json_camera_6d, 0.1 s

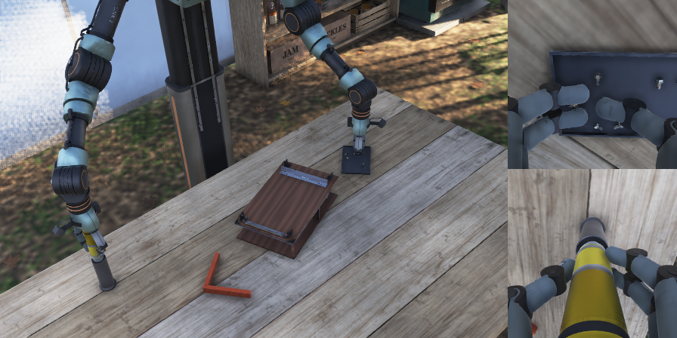R -422 210 1550, 8 78 63, -73 -38 57, 24, tips 0 -22 145, 12 20 146, -12 18 146. L 359 -65 2000, 6 76 65, -19 64 -74, 6, tips 0 12 129, 12 -11 131, -12 -11 131. Base. Camera 2012, -8 -77 -63
{"right": {"position": [-0.422, 0.210, 1.550], "rotation": [-0.677, 0.504, -0.536, -0.731, -0.380, 0.566], "gripper": 0.024, "thumb": [0.000, -0.022, 0.145], "index": [0.012, 0.020, 0.146], "middle": [-0.012, 0.018, 0.146]}, "left": {"position": [0.359, -0.065, 2.000], "rotation": [0.979, 0.081, -0.187, -0.194, 0.644, -0.740], "gripper": 0.006, "thumb": [0.000, 0.012, 0.129], "index": [0.012, -0.011, 0.131], "middle": [-0.012, -0.011, 0.131]}, "base": [0.000, 0.000, 0.000]}

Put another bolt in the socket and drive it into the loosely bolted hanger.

{"right": {"position": [-0.422, 0.210, 1.551], "rotation": [-0.677, 0.505, -0.536, -0.732, -0.380, 0.566], "gripper": 0.009, "thumb": [0.000, 0.005, 0.132], "index": [0.012, -0.001, 0.138], "middle": [-0.012, -0.002, 0.138]}, "left": {"position": [0.367, -0.055, 2.002], "rotation": [0.962, 0.108, -0.253, -0.263, 0.626, -0.734], "gripper": 0.006, "thumb": [0.000, 0.012, 0.129], "index": [0.012, -0.011, 0.131], "middle": [-0.012, -0.011, 0.131]}, "base": [0.000, 0.000, 0.000]}
